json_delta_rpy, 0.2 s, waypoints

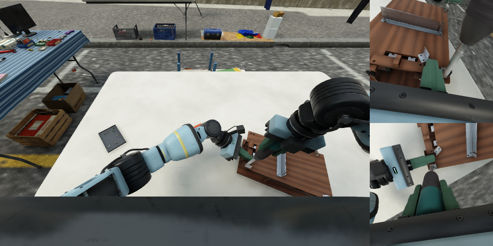R 346 -262 235, 6 8 -100, -40 -91 -10, 32. L 378 -264 94, -37 -81 -45, -91 42 0, 0. Base. Camera 155 0 610, 62 0 -78, 0 -100 0

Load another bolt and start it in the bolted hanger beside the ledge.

{"right": {"position": {"x": 2.1, "y": 4.9, "z": 1.0}, "rotation": {"roll": 0.5, "pitch": 0.5, "yaw": 0.0}, "grip": 0.00}, "left": {"position": {"x": 0.7, "y": 1.9, "z": -5.8}, "rotation": {"roll": 0.8, "pitch": -0.1, "yaw": 0.0}}, "base": {"forward": 0.0, "left": 0.1, "turn_left": 0.0}}
